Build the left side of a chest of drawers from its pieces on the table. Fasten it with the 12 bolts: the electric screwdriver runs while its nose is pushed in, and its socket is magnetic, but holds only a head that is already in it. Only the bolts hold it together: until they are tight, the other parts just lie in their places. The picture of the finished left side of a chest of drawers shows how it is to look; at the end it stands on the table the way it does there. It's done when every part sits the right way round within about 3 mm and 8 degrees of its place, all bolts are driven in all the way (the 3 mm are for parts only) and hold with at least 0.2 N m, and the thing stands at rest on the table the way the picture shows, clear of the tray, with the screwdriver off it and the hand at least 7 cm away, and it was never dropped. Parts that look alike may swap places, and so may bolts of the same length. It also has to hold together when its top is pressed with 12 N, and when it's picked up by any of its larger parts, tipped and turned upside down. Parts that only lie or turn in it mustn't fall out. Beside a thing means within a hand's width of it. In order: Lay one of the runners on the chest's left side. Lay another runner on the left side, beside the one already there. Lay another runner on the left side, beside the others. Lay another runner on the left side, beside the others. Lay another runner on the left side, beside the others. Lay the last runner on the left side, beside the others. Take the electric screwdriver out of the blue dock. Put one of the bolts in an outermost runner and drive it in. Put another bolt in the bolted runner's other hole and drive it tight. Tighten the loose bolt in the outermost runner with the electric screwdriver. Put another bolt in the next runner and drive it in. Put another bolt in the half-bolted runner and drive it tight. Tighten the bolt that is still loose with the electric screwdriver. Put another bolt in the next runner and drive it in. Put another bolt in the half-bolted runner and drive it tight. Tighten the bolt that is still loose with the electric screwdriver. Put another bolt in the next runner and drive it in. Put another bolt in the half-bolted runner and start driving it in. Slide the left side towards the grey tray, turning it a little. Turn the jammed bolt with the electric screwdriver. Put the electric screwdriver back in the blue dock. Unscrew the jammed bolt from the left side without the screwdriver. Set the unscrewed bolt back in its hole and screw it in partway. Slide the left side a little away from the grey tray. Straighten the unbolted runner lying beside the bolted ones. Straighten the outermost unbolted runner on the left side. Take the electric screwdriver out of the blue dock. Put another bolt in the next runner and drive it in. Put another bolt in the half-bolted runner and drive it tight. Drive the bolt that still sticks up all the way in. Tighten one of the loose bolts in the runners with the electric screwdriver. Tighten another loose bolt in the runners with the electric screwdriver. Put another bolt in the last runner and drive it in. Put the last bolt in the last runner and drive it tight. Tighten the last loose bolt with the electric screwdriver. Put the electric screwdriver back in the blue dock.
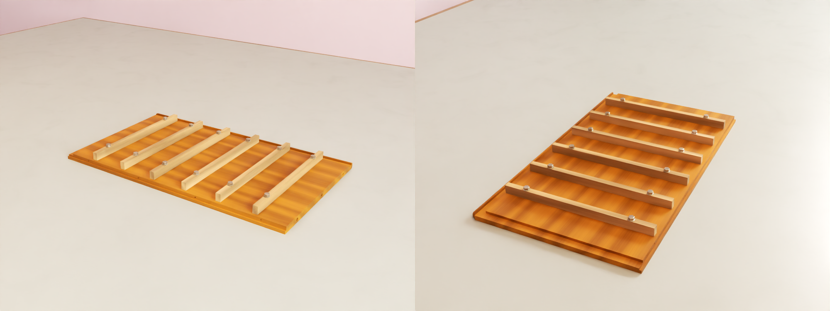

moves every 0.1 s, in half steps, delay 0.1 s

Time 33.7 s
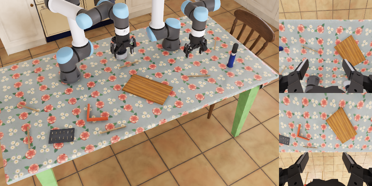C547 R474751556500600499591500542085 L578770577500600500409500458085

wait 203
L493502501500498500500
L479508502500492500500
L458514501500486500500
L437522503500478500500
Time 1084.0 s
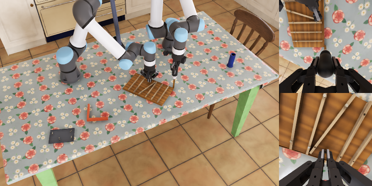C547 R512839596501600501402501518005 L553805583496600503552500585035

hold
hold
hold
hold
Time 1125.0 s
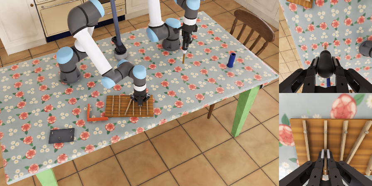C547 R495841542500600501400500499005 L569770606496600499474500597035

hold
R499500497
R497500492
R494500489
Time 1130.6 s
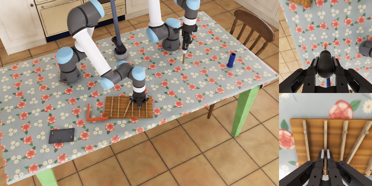C547 R494841539501600501400501500005 L569770606496600499474500597035

hold
hold
hold
hold
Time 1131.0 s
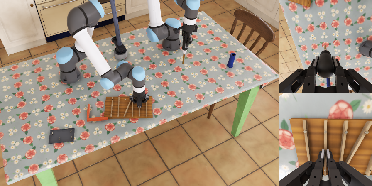C547 R494841539501600500400501500005 L569770606496600499474500597035

hold
hold
hold
hold
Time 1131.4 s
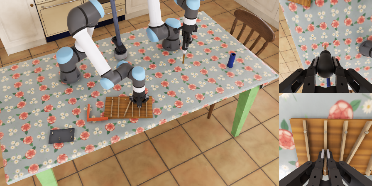C547 R494841539501600500400501500005 L569770606496600499474500597035

hold
R500500500498498499514
R500500500498498499510
R500500500500498500500
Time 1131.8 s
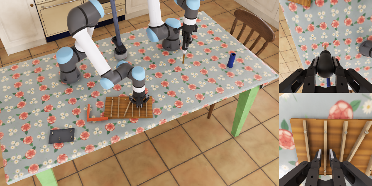C547 R494841539501600500400501499019 L569770606496600499474500597035

hold
hold
R500488500
R500474500
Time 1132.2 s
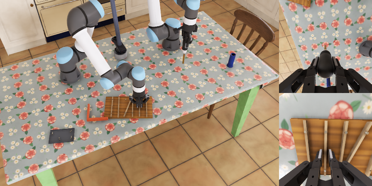C547 R494841539501600500400501499016 L569770606496600499474500597035

R497466501496514500500
R492466503491532500500
R487472505488548501500
R482478505485560504500
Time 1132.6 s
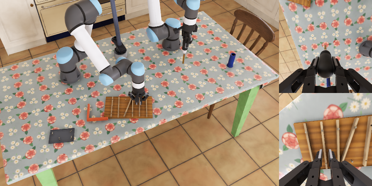C547 R493833540500600496401501515016 L569770606495600499474500597035

R481486505484566506500
R481488505485568509510
R482490507486568511500
R482492507487568514500
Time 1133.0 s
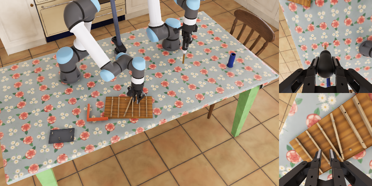C547 R489830541491599487421501561027 L569770606496600499474500597035

R482494505489568515500
R484494506491566516500
R483494508493566516500 L491498496499498502500
R482494507495568517500 L477500488499496502500
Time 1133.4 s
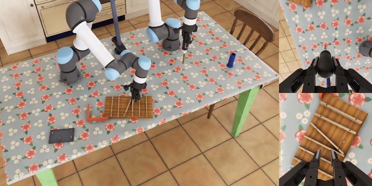C547 R485829543474596488461501592026 L569770606495600499474500597035

R483496508498568519500 L458502475500490500500
R483496508500568520500 L441504465500484500500
R483496508503568519500 L429504462500480500500
R486496507505568518500 L424504460499476502500
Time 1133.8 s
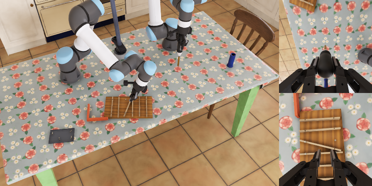C547 R481828544459591504512501599026 L558771600496600499465499594035

R487498510508568517500 L421504456499474502500
R485498509511568516500 L420504454499472502500
R486498507513568515500 L420504454497468501500
R488498508514568513500 L418502457497466501500
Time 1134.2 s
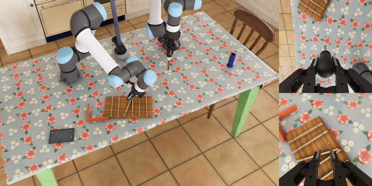C547 R478827546457585531559501580026 L541772591496600498447499585035

R488498508515568511500 L418502457499464502500
R488498508518570510500 L418504457499464502500
R488498508519570506500 L421502456499464502500
R488498508518570504500 L419502456500464500500
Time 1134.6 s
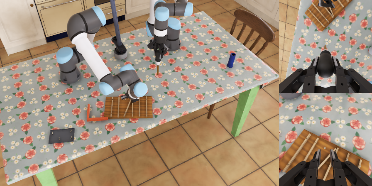C547 R475827548474577558591501541026 L522773581497600496426500567035

R490496507519568502500 L421504456500464500500
R490498507520568500500 L419504456499462502500
R489498506519570497500 L419502456499464502500
R489498504518570495500 L420504454499466502500
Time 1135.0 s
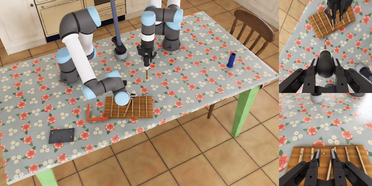C547 R473826550507568573600501490026 L504774572498600496410500544035

R488498503517568492500 L419510456499468502500
R488498503515568491500 L421520456500468500500
R487498505514570489500 L427530461498470499500
R485498504513570486500 L431542463497474501500
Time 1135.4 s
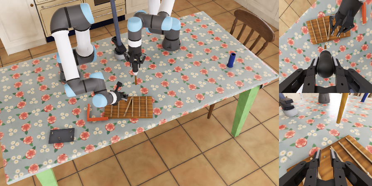C547 R470826551547557567582501442026 L487777562499600496402500520035

R483502504511568485500 L438554468497476501500
R481504503508568486500 L445564476499478502500
R482508505504560486500 L462562483499486502500
R484514506501550487500 L480558491500492500500
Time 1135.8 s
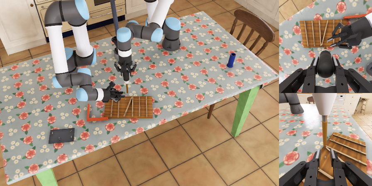C547 R466827551580546539543501410026 L474790556500600496400500502035

R489520504502532490500 L493546497
R495522502 L498530499
R499518502 L500514500
hold
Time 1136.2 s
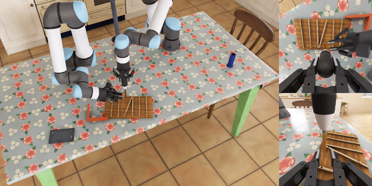C547 R464831552588541524526500403026 L472799555500600495400500500035

R500502500
L500498500
hold
L500498500
hold
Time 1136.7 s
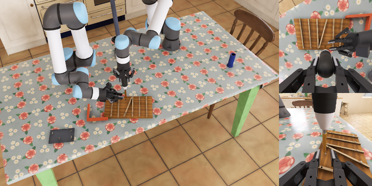C547 R464832552588541524526500403026 L472799555500600495400500500035

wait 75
L498500499
L499500497
L497502497
L497502497
hold
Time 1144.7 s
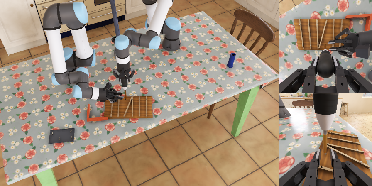C547 R464832552588541524526500403026 L472800554500600495400500500035

hold
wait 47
L498502504
L498504504
L499504502
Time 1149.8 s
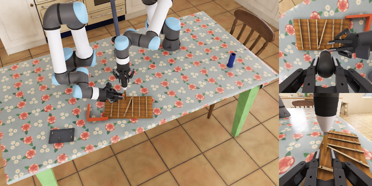C547 R464832552588541524526500403026 L471800554500600495400500500035

L500502500
L500504500
L500504500
hold
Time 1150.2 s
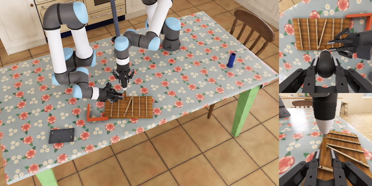C547 R464832552588541524526500403026 L471801555500600495400500500035

hold
hold
hold
hold
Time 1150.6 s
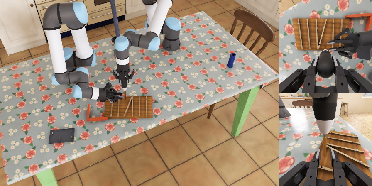C547 R464832552588541524526500403026 L471801555500600495400500500035

hold
hold
hold
hold
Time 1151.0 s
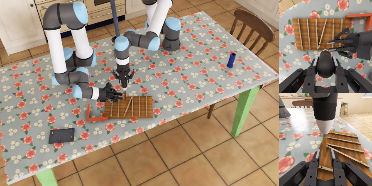C547 R464832552588541524526500403026 L471801555500600495400500500035

hold
hold
hold
hold
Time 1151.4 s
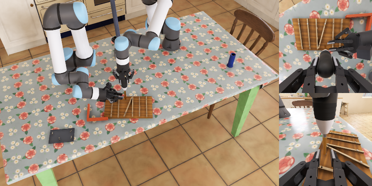C547 R464832552588541524526500403026 L471801555500600495400500500035

hold
hold
hold
hold
